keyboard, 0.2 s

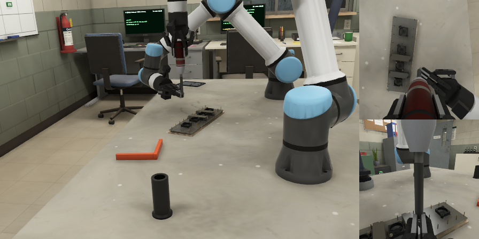R -20 356 1450, 56 14 -82, -83 0 -56, 3. L -8 178 1431, 1 100 0, -94 0 35, 36. Camera 463, -2 31 95, 100 5 0

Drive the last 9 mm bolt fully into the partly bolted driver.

R> x1 L> r1 x9
